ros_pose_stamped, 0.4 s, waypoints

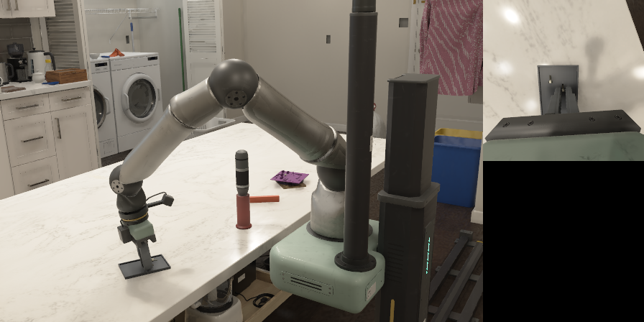R 407 321 17, -6 -12 -99, -91 42 0, 9. Base. Camera -466 1115 604, 56 -78 -28, -82 -58 -3
pose: {position: {x: 0.4073, y: 0.3214, z: 0.0168}, orientation: {x: 0.536, y: -0.842, z: 0.037, w: 0.058}}
gripper: {position: 0.0088}
base: {forward: 0.0000, left: 0.0000, turn_left: 0.000}

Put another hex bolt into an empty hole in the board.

pose: {position: {x: 0.4069, y: 0.3220, z: 0.0295}, orientation: {x: 0.540, y: -0.839, z: 0.039, w: 0.059}}
gripper: {position: 0.0079}
base: {forward: 0.0000, left: 0.0001, turn_left: 0.000}
